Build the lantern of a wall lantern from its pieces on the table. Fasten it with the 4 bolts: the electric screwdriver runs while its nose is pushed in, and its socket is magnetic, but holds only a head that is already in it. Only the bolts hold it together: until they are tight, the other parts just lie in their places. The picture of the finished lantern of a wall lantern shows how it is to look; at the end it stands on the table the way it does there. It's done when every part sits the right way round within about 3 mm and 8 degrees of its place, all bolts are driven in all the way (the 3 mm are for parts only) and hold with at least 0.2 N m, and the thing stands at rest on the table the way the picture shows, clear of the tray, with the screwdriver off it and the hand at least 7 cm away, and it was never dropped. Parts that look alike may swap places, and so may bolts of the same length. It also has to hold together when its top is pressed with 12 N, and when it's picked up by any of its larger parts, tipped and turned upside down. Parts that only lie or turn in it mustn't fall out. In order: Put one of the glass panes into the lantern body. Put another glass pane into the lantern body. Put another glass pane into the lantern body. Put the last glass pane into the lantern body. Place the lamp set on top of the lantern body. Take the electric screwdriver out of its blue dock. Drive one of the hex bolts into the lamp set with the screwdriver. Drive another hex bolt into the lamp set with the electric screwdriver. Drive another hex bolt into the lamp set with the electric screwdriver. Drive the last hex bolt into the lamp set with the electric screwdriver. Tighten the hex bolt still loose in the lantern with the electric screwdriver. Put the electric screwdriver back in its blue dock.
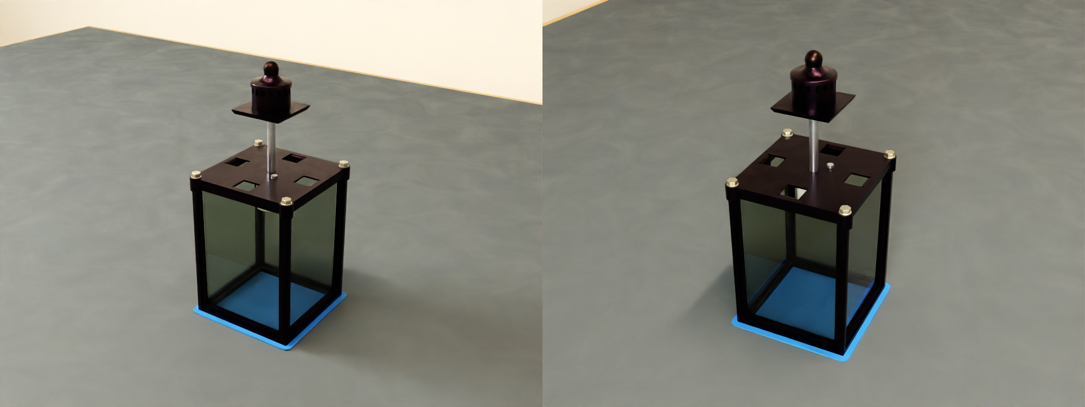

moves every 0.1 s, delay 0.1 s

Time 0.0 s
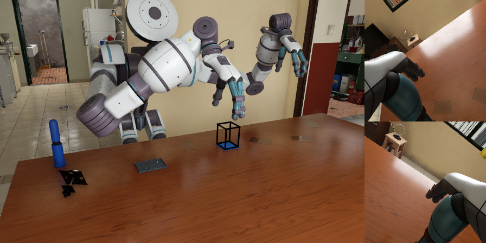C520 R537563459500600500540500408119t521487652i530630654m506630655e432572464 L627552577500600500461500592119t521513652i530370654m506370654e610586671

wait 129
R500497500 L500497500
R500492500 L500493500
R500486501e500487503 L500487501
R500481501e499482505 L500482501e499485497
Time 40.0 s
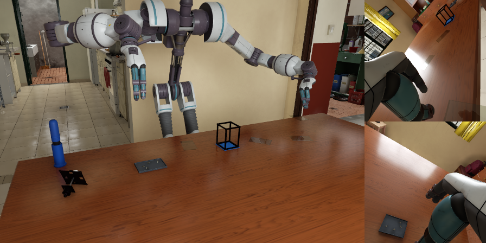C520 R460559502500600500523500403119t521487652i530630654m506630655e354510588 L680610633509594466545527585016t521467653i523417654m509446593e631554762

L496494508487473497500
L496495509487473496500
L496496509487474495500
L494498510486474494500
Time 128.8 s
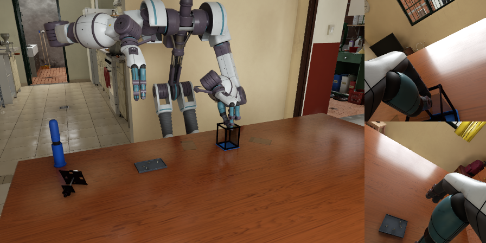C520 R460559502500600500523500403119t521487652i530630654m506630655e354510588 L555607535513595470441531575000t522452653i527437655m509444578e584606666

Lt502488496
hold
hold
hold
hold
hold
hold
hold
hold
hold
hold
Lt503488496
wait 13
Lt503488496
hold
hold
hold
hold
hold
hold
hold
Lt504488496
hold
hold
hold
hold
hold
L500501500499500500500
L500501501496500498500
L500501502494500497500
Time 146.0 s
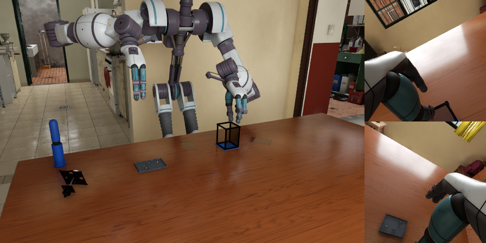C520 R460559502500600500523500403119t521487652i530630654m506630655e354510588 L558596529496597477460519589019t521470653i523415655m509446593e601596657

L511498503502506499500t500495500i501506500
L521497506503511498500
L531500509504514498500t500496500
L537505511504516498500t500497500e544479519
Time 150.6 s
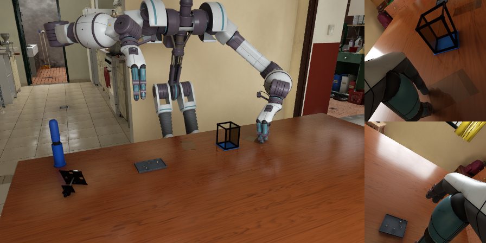C520 R460559502500600500523500403119t521487652i530630654m506630655e354510587 L597627549504600496560501580008t519463653i524423654m509446592e641571679

L495505502500502501500t506499500i500498501
hold
hold
Li499497501
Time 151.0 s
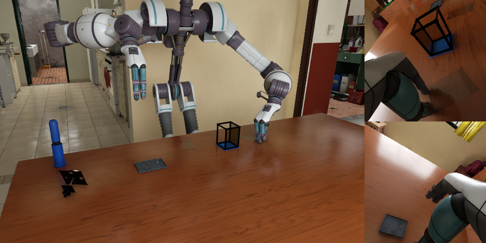C520 R460559502500600500523500403119t521487652i530630654m506630655e354510588 L596627549504600495564501577008t521463653i523423655m509446592e641571679

hold
hold
hold
Li499496500
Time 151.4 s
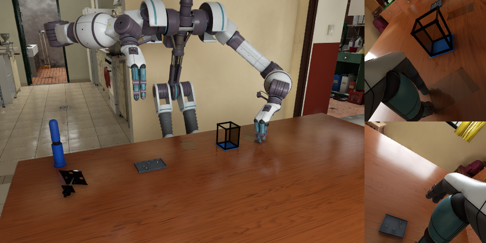C520 R460559502500600500523500403119t521487652i530630654m506630655e354510588 L595627549503600495564502577007t523462653i523423655m509446592e641571679

hold
L496505502501501500500t502499500i499495500
L494505502501502500500
L490505504500505500500t501499500i500499500
L486505507500508501500t500499500i500501500m500500499
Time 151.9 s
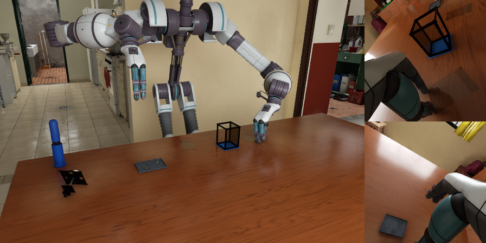C520 R460559502500600500523500403119t521487652i530630654m506630655e354510588 L595627550504600496565501576009t522463653i523420654m509446592e641571678

L482505511501511501500i500502500m500500498
L480504513501513501500
L481504513500512501500m500500498
L484503512500509501500
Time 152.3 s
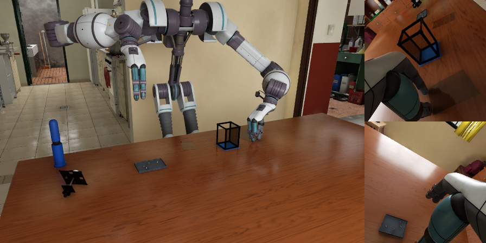C520 R460559502500600500523500403119t521487652i530630654m506630655e354510588 L588627553503600495576501565008t519462653i523423654m509446591e641570678

L489503510501506500500
L493503508
hold
Lt501499500
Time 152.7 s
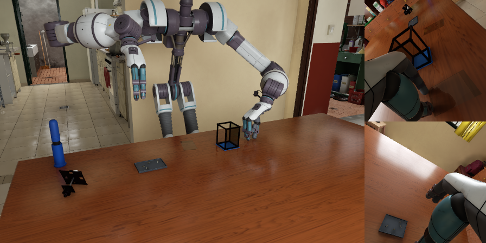C520 R460559502500600500523500403119t521487652i530630654m506630655e354510588 L585627556503600495580501560007t520462653i523422654m509446590e642570678

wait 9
L499504502
L500504502
L499505505
L497505508i500501500
L494505514
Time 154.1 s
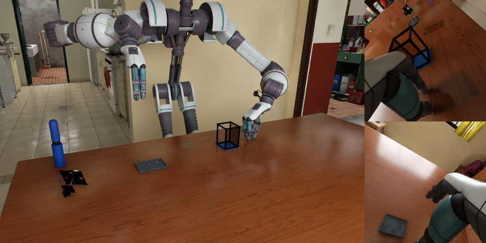C520 R460559502500600500523500403119t521487652i530630654m506630655e354510588 L585627557503600495580501560006t520461653i523422655m509446590e642570679

L490505518e504498512
L488505522
L485505523
L486504524
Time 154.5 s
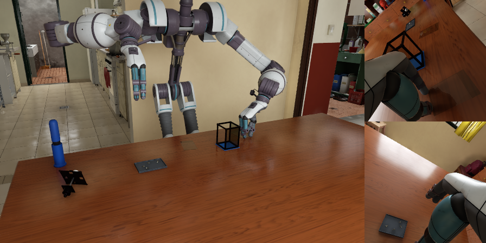C520 R460559502500600500523500403119t521487652i530630654m506630655e354510588 L581627563503600494580501560006t520460653i523423654m509446590e643569683

L486504524t502501500
L487505524i500499500m499500501
L486505524
L487505524t501500500
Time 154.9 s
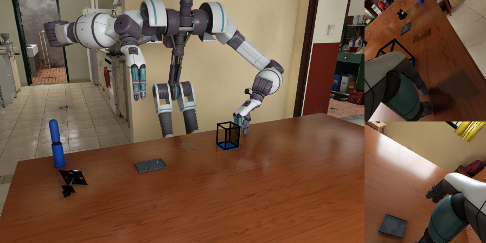C520 R460559502500600500523500403119t521487652i530630654m506630655e354510588 L576627572503600494580501560006t520461653i524423654m509446590e644569689

L488505521i500501500
L491505516i500501500m500500499
L493505511
hold
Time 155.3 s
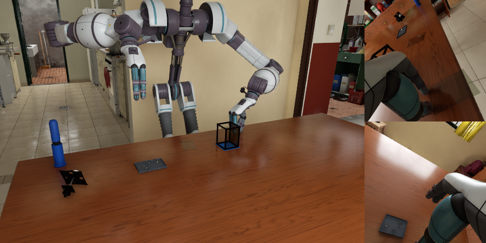C520 R460559502500600500523500403119t521487652i530630654m506630655e354510588 L572628578503600494580501560006t520461652i524423654m508446590e644569694

L498505504
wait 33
L499505503501501500500
L499505504
L499504505
